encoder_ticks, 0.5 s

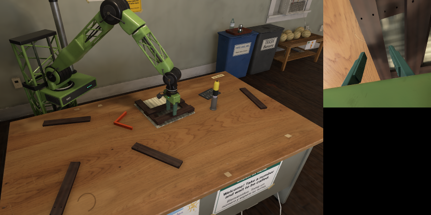R joints -8 46 95 0 39 -53, 906 114 64, 0 -1 -100, -88 48 0, 60. Torso joints 569. Base. Camera 1425 -923 876, -41 72 -56, 87 49 -1
1960,2572,3130,2043,2491,1443,60,569,0,0,2048

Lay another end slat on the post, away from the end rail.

1959,2569,3128,2043,2496,1443,60,569,0,0,2048
